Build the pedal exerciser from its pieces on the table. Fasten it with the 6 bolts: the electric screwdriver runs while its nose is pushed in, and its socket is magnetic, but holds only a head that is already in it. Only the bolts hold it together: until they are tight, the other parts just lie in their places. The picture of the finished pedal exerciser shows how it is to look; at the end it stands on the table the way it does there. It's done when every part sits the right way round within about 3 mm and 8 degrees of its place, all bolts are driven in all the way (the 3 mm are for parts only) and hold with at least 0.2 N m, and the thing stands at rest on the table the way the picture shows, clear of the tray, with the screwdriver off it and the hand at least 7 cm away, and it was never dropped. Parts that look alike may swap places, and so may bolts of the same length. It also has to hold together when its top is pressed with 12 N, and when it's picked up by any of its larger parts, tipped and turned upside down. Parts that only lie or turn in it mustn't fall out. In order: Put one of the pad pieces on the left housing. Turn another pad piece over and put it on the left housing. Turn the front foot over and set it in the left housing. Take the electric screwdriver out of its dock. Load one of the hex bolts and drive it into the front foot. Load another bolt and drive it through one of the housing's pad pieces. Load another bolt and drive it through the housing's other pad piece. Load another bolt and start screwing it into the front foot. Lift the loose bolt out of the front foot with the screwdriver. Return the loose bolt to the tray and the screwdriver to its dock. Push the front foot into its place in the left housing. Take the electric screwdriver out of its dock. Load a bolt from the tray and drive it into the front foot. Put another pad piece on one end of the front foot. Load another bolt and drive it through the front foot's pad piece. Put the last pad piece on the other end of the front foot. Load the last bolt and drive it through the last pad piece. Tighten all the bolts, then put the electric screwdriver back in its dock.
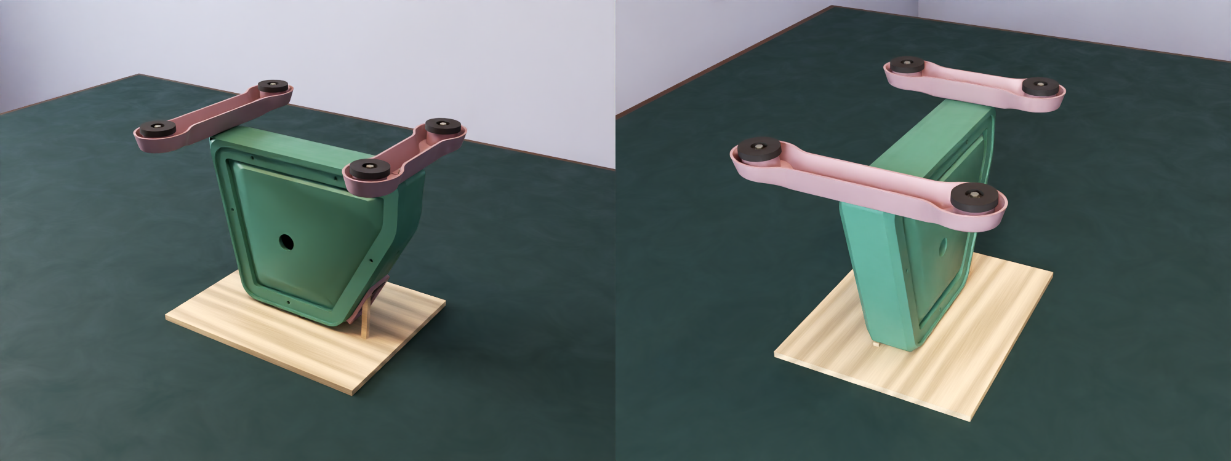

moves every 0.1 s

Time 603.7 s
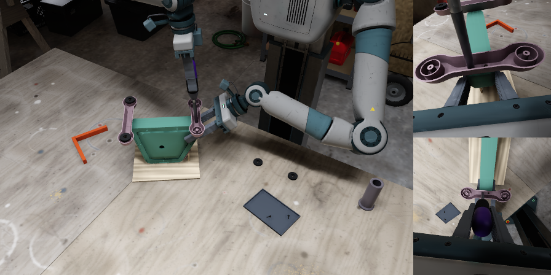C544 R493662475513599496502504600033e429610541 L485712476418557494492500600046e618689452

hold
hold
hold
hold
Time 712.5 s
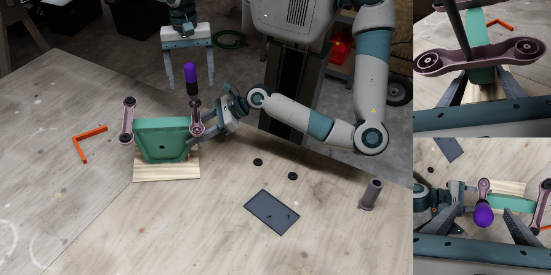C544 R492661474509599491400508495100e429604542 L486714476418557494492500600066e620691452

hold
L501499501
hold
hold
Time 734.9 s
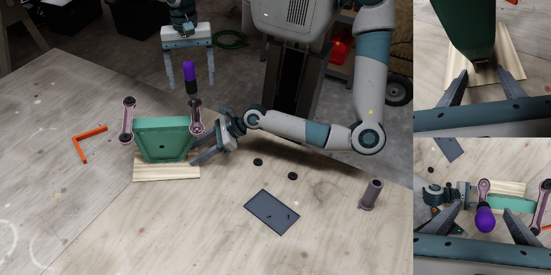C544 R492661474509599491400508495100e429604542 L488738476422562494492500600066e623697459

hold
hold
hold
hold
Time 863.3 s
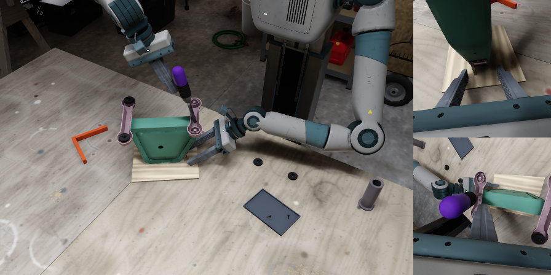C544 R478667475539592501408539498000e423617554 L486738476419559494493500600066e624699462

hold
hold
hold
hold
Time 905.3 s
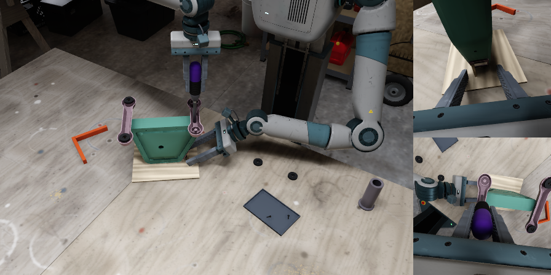C544 R493665475497600499400497492033e434603534 L485738476415553494493500600066e626705470

R499502501
R499497501
R498495501
R499496501
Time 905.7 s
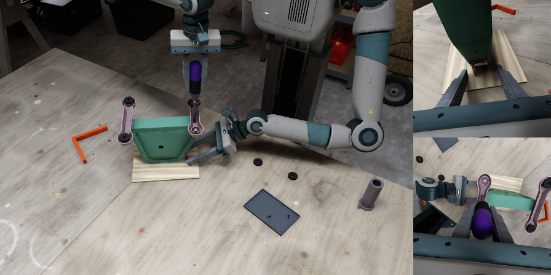C544 R493664475498600499400497491033e434603534 L485738476415553494493500600066e626705470

hold
R499497501
hold
hold
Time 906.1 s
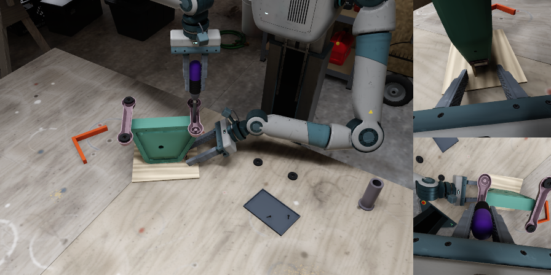C544 R493664475498600499400497491033e434603534 L485738476415553494493500600066e626705470

hold
hold
R499497500
hold
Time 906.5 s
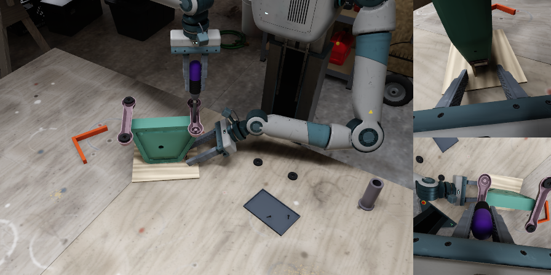C544 R493664475498600499400497491033e434603534 L485738476415553494493500600066e626705470

hold
hold
hold
hold
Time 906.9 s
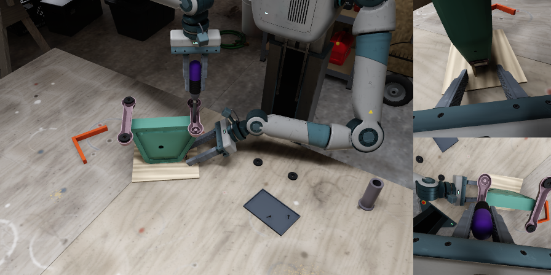C544 R493664475498600499400497491033e434603534 L485738476415553494493500600066e626705470

hold
hold
R499498500
R499499500
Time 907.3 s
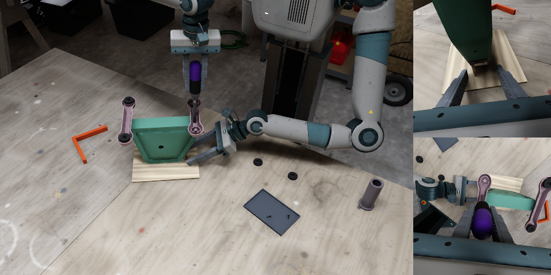C544 R493664475497600499400497491033e434603534 L485738476415553494493500600066e626705470

R498501500
R498504500
R498506500
R498508500
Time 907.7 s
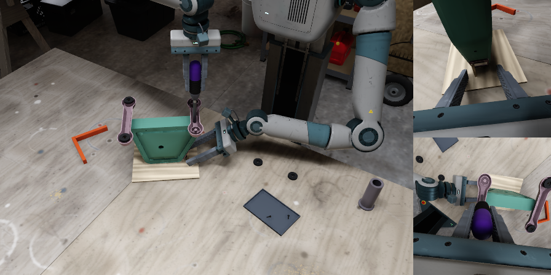C544 R493665475497600499400497491033e434603534 L485738476415553494493500600066e626705470

hold
hold
hold
R498505500
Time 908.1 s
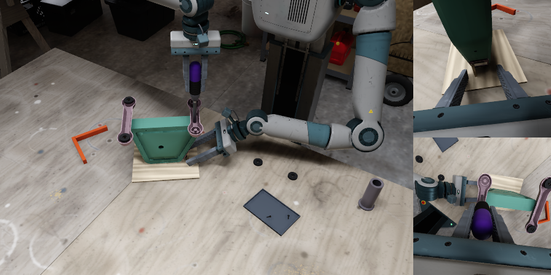C544 R493665475498600499400497491033e434604534 L485738476415553494493500600066e626705470

hold
R498504500
R498500500
R498496500
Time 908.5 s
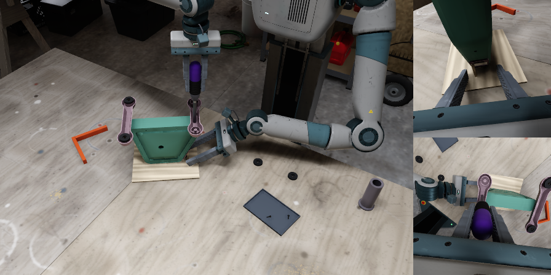C544 R493665475497600499400497491033e434603534 L485738476415553494493500600066e626705470

R498495501
hold
hold
hold
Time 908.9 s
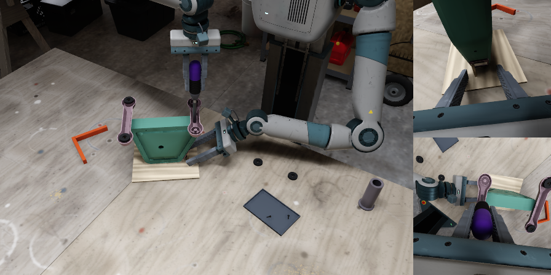C544 R493664475498600499400498491033e434603534 L485738476415553494493500600066e626705470

hold
hold
hold
hold
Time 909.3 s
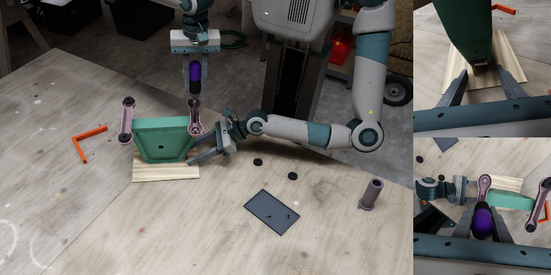C544 R493664475498600499400498491033e434603534 L485738476415553494493500600066e626705470

hold
hold
hold
hold
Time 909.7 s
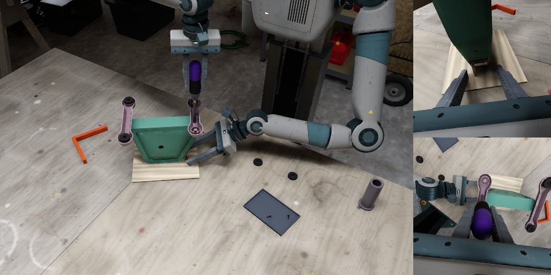C544 R493664475498600499400497491033e434603534 L485738476415553494493500600066e626705470

hold
hold
hold
R499498500
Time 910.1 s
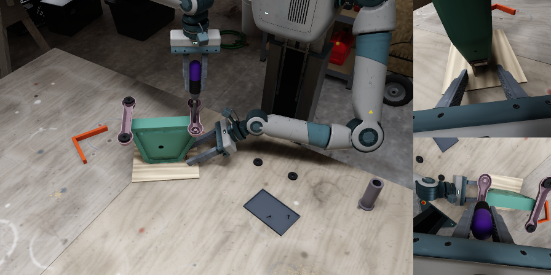C544 R493664475498600499400498491033e434603534 L485738476415553494493500600066e626705470

R499500500
R499502500
R499505501
R498507501
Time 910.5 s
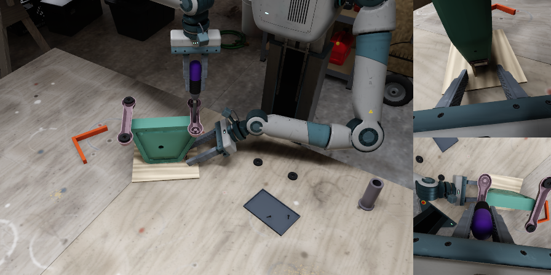C544 R493665475497600499400497491033e434603534 L485738476415553494493500600066e626705470

R498509501
hold
hold
hold
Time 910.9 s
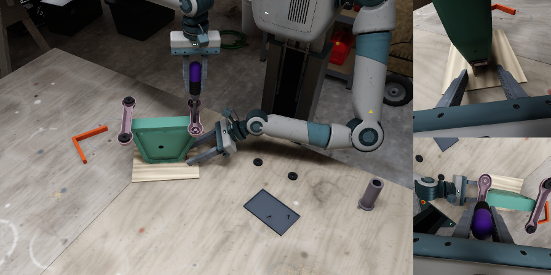C544 R493665475498600499400497490033e434604534 L485738476415553494493500600066e626705470

hold
hold
R499503500
R499499500
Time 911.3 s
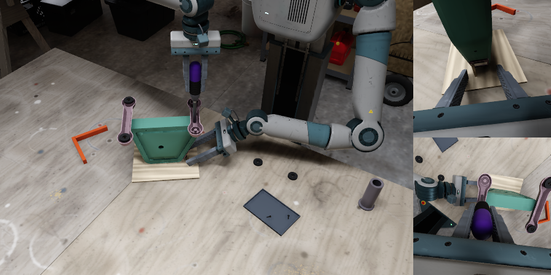C544 R493665475497600499400497491033e434604534 L485738476415553494493500600066e626705470

R499495500
R499495500
hold
R499497500
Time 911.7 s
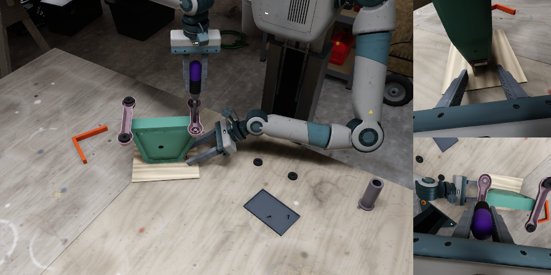C544 R493664475497600499400497491033e434603534 L485738476415553494493500600066e626705470

hold
hold
hold
hold
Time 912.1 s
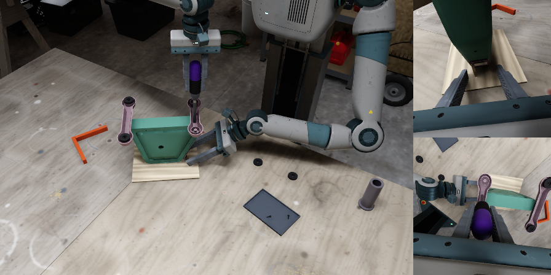C544 R493664475497600499400497491033e434603534 L485738476415553494493500600066e626705470

hold
hold
hold
hold
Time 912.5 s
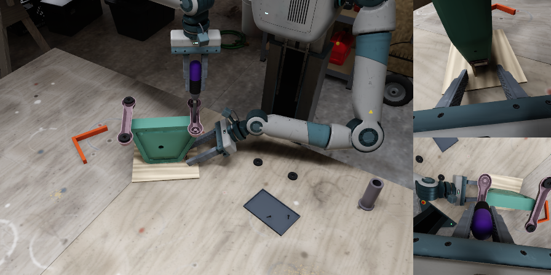C544 R493664475497600499400497491033e434603534 L485738476415553494493500600066e626705470

hold
hold
hold
hold
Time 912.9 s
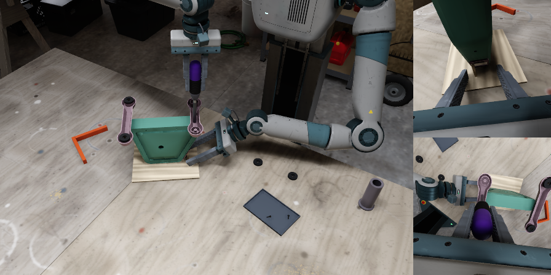C544 R493664475497600499400497491033e434603534 L485738476415553494493500600066e626705470

hold
R499498500
R499501500
R499504500
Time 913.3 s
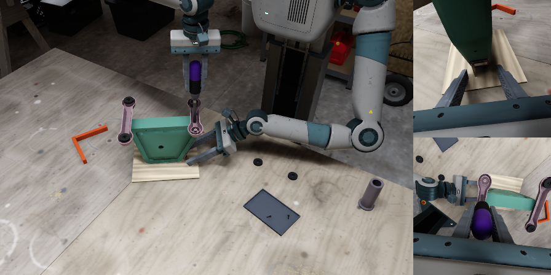C544 R493664475497600499400497491033e434603534 L485738476415553494493500600066e626705470

R499506500
R499508500
hold
hold
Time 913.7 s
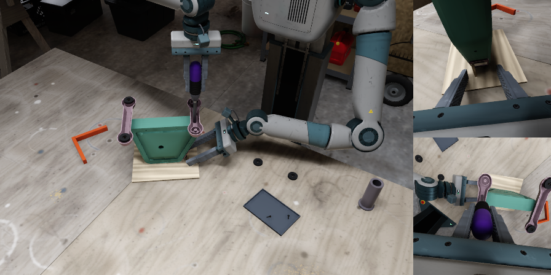C544 R494665475497600499400497491033e434604534 L485738476415553494493500600066e626705470

hold
hold
hold
R499503500
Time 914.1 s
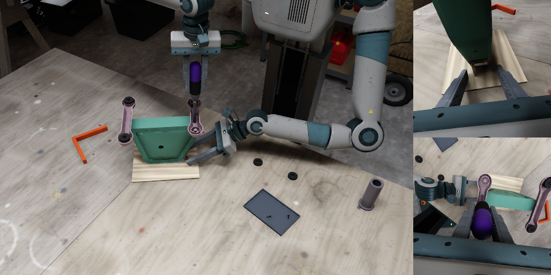C544 R493665475497600499400497492033e434604534 L485738476415553494493500600066e626705470

R498499500
R498496501
R498495501
R499497500
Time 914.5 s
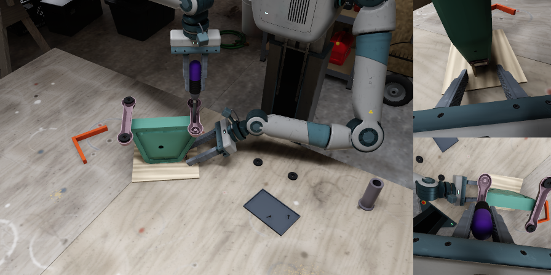C544 R493664475498600499400497491033e434603534 L485738476415553494493500600066e626705470

R499497500
hold
hold
hold
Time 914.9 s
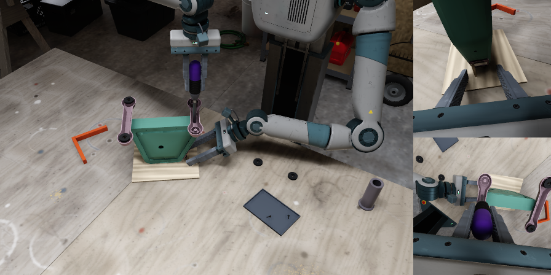C544 R493664475498600499400497491033e434603534 L485738476415553494493500600066e626705470

hold
hold
hold
hold
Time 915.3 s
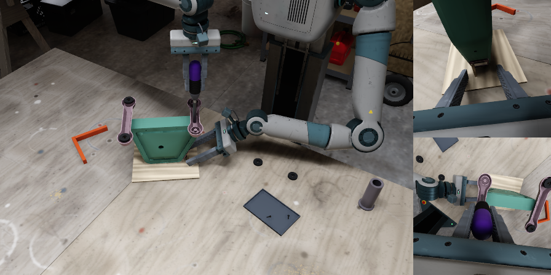C544 R493664475498600499400498491033e434603534 L485738476415553494493500600066e626705470

hold
hold
hold
hold
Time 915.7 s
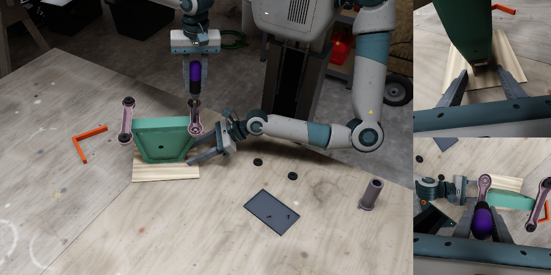C544 R493664475497600499400497491033e434603534 L485738476415553494493500600066e626705470

hold
hold
hold
hold
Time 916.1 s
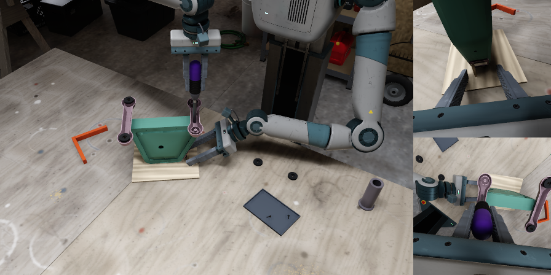C544 R493664475497600499400497491033e434603534 L485738476415553494493500600066e626705470

hold
hold
hold
hold
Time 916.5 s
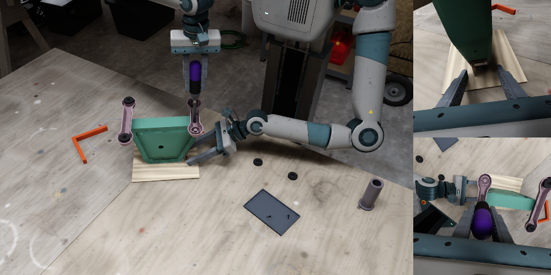C544 R493664475497600499400497491033e434603534 L485738476415553494493500600066e626705470

hold
hold
hold
hold
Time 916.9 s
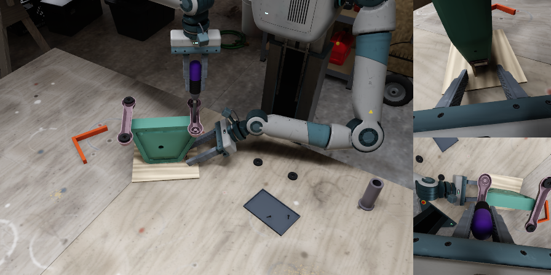C544 R493664475497600499400497491033e434603534 L485738476415553494493500600066e626705470

hold
hold
hold
hold
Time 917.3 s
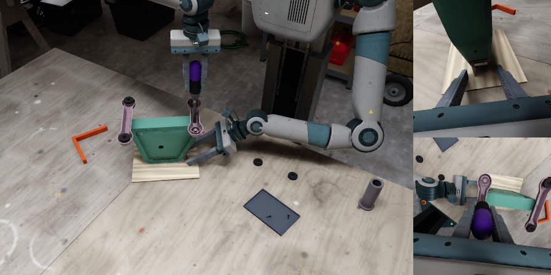C544 R493664475497600499400497491033e434603534 L485738476415553494493500600066e626705470

hold
hold
hold
hold
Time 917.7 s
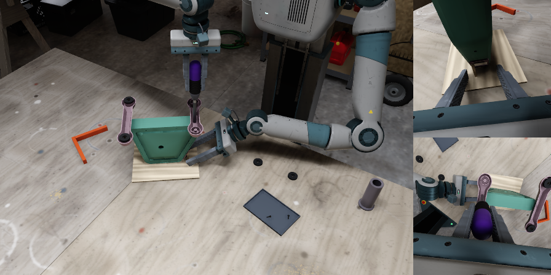C544 R493664475498600499400498491033e434603534 L485738476415553494493500600066e626705470

hold
hold
hold
hold
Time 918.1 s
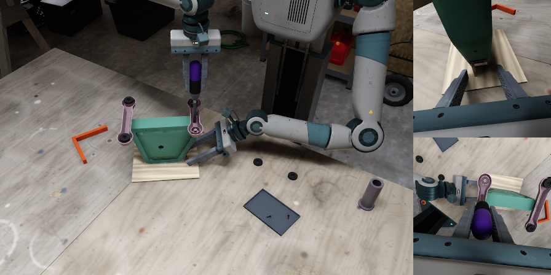C544 R493664475497600499400497491033e434603534 L485738476415553494493500600066e626705470

hold
hold
hold
hold
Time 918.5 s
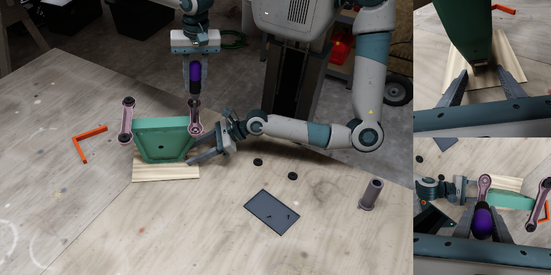C544 R493664475497600499400497491033e434603534 L485738476415553494493500600066e626705470

hold
hold
hold
hold
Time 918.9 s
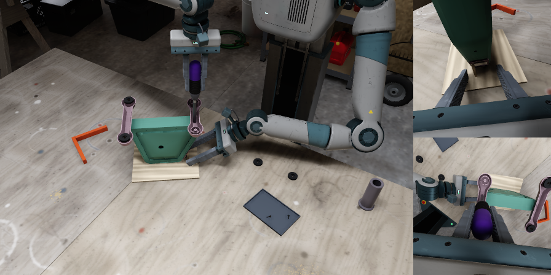C544 R493664475497600499400497491033e434603534 L485738476415553494493500600066e626705470

hold
hold
hold
hold
